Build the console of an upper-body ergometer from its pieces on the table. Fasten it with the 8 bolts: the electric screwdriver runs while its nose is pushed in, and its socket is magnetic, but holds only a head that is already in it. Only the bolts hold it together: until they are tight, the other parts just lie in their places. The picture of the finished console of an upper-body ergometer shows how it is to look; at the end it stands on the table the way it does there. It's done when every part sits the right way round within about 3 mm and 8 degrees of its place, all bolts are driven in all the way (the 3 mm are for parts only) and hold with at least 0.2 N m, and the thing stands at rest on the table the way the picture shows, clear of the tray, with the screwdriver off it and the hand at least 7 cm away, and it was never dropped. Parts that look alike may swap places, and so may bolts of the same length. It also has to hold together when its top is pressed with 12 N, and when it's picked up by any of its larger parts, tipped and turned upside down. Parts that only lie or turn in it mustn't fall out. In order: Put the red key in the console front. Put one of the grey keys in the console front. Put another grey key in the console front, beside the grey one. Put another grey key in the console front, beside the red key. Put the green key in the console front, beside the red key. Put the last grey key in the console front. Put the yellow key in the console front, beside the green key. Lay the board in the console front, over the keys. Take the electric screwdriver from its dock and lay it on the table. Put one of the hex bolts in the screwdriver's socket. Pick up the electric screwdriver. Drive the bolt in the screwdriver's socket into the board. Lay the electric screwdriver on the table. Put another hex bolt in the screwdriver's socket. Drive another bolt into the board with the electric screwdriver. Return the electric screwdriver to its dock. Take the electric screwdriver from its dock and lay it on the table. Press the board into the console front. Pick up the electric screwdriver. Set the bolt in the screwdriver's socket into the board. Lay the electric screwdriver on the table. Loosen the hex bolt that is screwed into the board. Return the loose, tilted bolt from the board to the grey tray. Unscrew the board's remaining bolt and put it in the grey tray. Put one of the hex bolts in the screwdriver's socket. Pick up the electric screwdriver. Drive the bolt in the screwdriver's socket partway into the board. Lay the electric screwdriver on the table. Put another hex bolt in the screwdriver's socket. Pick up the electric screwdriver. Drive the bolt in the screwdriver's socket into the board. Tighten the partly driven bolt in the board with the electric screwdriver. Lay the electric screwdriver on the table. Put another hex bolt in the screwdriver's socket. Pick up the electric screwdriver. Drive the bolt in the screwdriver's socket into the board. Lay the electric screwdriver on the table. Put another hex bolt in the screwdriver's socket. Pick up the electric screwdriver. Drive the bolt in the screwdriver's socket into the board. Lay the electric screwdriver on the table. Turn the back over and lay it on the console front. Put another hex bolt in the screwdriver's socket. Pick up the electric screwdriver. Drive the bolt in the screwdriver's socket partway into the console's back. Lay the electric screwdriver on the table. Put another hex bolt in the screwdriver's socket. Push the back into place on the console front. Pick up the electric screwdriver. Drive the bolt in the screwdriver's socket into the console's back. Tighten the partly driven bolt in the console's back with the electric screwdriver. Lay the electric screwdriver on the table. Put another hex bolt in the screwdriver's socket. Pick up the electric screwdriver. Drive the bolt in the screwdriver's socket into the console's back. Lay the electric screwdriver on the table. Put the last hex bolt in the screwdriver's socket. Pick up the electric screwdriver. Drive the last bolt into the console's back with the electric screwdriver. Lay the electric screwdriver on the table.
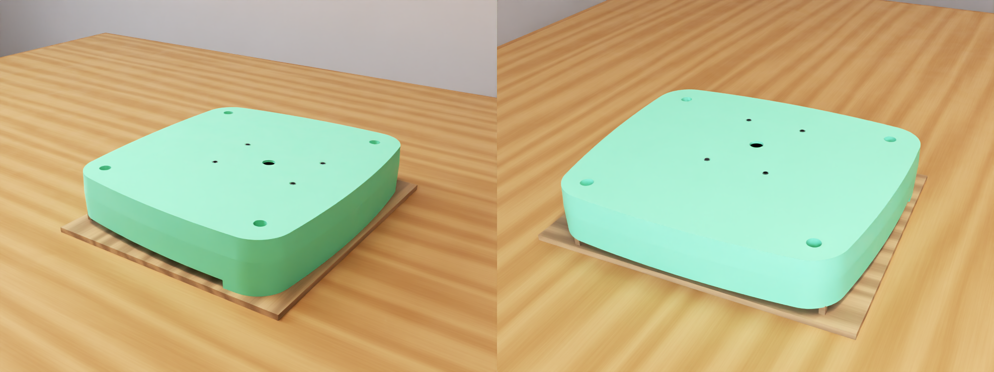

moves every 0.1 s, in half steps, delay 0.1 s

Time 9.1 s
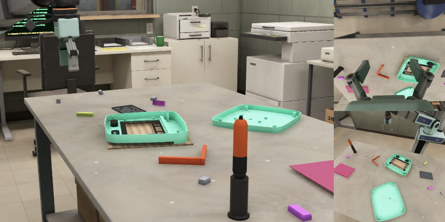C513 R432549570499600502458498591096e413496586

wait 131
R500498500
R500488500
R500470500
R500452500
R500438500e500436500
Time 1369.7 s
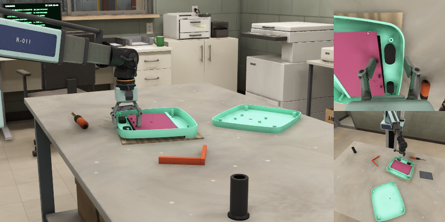C513 R464610651499600499403498475068e448545633

hold
hold
hold
hold
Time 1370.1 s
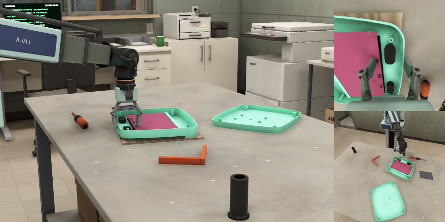C513 R464610651499600499403498475068e448545633

hold
hold
hold
hold
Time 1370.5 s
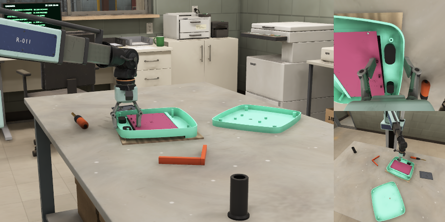C513 R464610651499600499403498475068e448545633

hold
hold
hold
hold
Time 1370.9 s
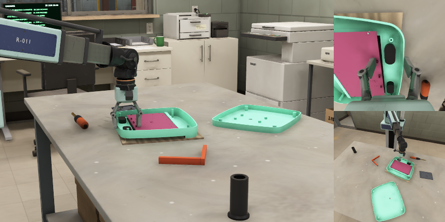C513 R464610651499600499403498475068e448545633

hold
hold
hold
hold
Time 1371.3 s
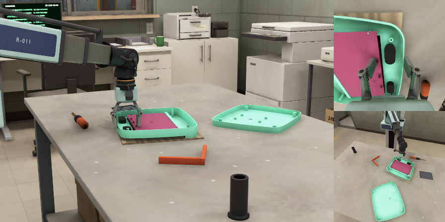C513 R464610651499600499403498475068e448545633

hold
hold
hold
hold
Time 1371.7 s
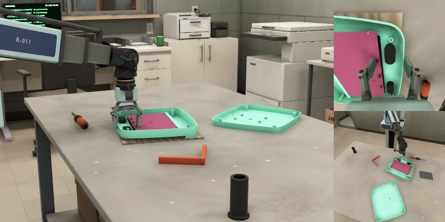C513 R464610651499600499403498475068e448545633

hold
hold
hold
hold
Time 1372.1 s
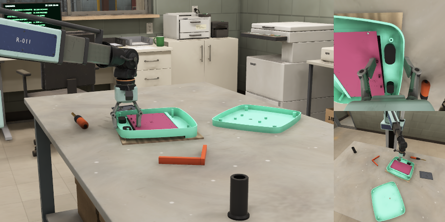C513 R464610651499600499403498475068e448545633

hold
hold
hold
hold
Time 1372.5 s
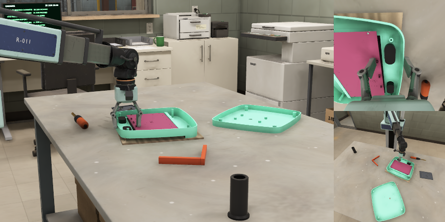C513 R464610651499600499403498475068e448545633

hold
hold
hold
hold
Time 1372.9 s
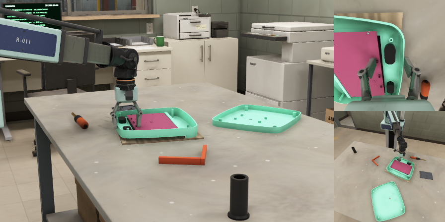C513 R464610651499600499403498475068e448545633

hold
hold
hold
hold
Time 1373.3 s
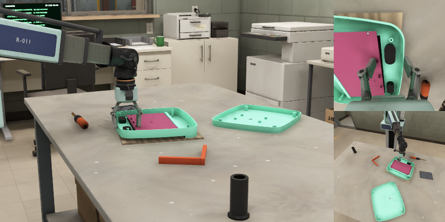C513 R464610651499600499403498475068e448545633

R500500500500500500514
R500500500500500500510
hold
hold
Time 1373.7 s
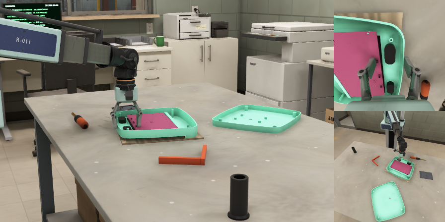C513 R464610651499600499403498475075e448545633

R500500500500500500460
R500500500500500500460
R500502500498500501460
R500502500498502501460
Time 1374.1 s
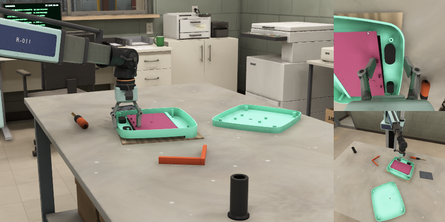C513 R464610651499600499403498475068e448545633

R500502500500502500460
hold
hold
hold
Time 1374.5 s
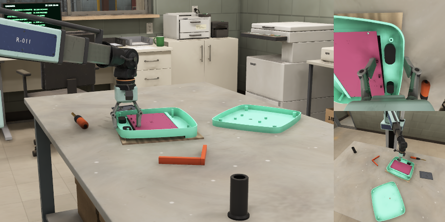C513 R464610651499600499403498475068e448545633

hold
hold
hold
hold
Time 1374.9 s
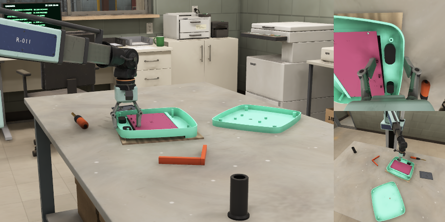C513 R464610651499600499403498475068e448545633

hold
hold
hold
hold
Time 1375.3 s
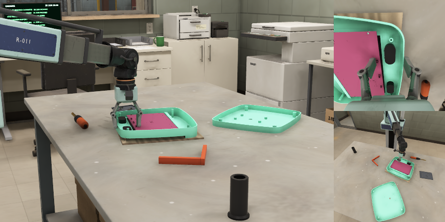C513 R464610651499600499403498475068e448545633

hold
hold
hold
hold
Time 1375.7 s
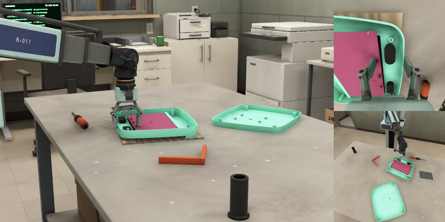C513 R464610651499600499403498475068e448545633

hold
hold
hold
hold
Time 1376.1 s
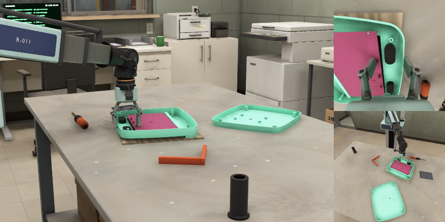C513 R464610651499600499403498475068e448545633

hold
hold
hold
hold
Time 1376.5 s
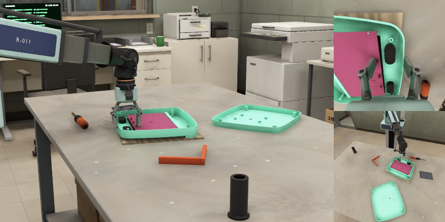C513 R464610651499600499403498475068e448545633

hold
hold
hold
hold
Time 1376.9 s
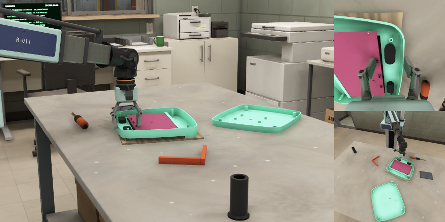C513 R464610651499600499403498475068e448545633

hold
hold
hold
hold
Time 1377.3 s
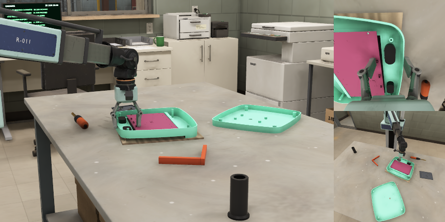C513 R464610651499600499403498475068e448545633

hold
hold
hold
hold
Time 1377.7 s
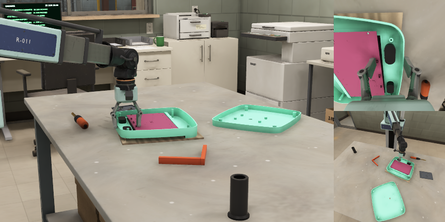C513 R464610651499600499403498475068e448545633

hold
hold
hold
hold
